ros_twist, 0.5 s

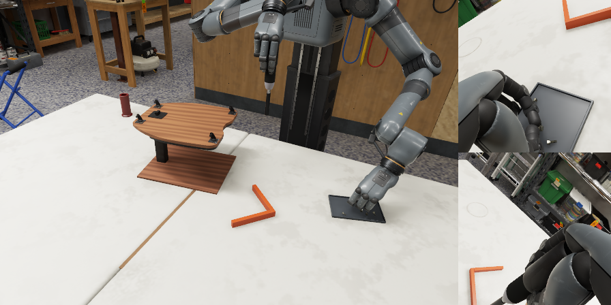R 480 161 1140, 6 3 -100, 92 38 7, 15, tips 7 30 122, 25 64 124, 6 60 124, -14 43 56. L 404 457 780, -9 -22 -97, -100 3 8, 0, tips 17 -40 107, 24 -51 109, 6 -44 66, -13 -42 59. Base. Camera 1197 638 1406, -64 -55 -54, -66 75 2

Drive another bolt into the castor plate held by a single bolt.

right_twist: {linear: {x: 0.000, y: 0.000, z: 0.000}, angular: {x: 0.00, y: 0.00, z: 0.00}}
right_gripper: {position: 0.000}
right_thumb: {thumb_x: 0.000, thumb_y: 0.000, thumb_z: 0.000}
right_index: {index_x: 0.000, index_y: 0.000, index_z: 0.000}
right_middle: {middle_x: 0.000, middle_y: 0.000, middle_z: 0.000}
right_ring: {ring_x: 0.000, ring_y: 0.000, ring_z: 0.000}
left_twist: {linear: {x: 0.017, y: -0.045, z: 0.031}, angular: {x: -0.24, y: 0.16, z: 0.00}}
left_gripper: {position: 0.000}
left_thumb: {thumb_x: 0.000, thumb_y: 0.000, thumb_z: 0.000}
left_index: {index_x: 0.000, index_y: 0.000, index_z: 0.000}
left_middle: {middle_x: 0.000, middle_y: 0.000, middle_z: 0.000}
left_ring: {ring_x: 0.000, ring_y: 0.000, ring_z: 0.000}
cmd_vel: {linear: {x: 0.000, y: 0.000}, angular: {z: 0.000}}
